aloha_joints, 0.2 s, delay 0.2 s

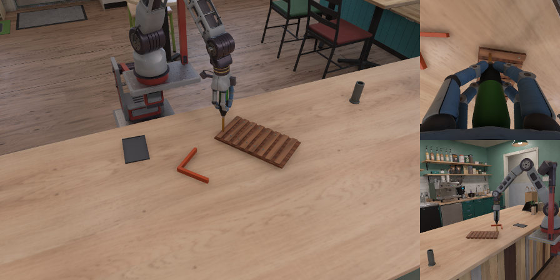R joints -19 22 114 4 41 -117, 769 173 158, 3 6 -100, -68 73 2, 7, tips 20 -10 145, 18 13 146, -18 12 145, -18 -12 145. Torso joints 355. Base. Camera 1757 -284 928, -70 28 -66, 38 93 0
[-0.333, 0.389, 1.986, 0.063, 0.721, -2.038, 0.06, 0.020, -0.010, 0.145, 0.018, 0.013, 0.146, -0.018, 0.012, 0.145, -0.018, -0.012, 0.145, 0.355, 0.000, 0.000, 0.000]

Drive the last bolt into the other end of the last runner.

[-0.333, 0.395, 1.989, 0.064, 0.712, -2.039, 0.00, 0.017, 0.002, 0.140, 0.019, -0.009, 0.135, -0.017, -0.008, 0.135, -0.017, 0.009, 0.135, 0.355, 0.000, 0.000, 0.000]
